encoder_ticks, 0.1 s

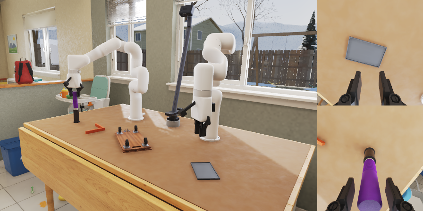R joints -12 -3 -23 121 0 60 -59, 438 -588 220, 2 1 -100, 42 -91 0, 52. L joints -23 -4 2 128 0 56 -51, 468 481 192, 0 0 -100, -50 -86 0, 30. Camera 1305 929 500, -76 -62 -21, -64 77 2
1914,2019,1790,3428,2048,2732,1371,52,1791,2001,2074,3502,2053,2690,1471,30

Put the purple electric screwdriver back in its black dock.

1914,2002,1793,3389,2041,2786,1378,52,1791,2001,2074,3502,2053,2691,1471,30
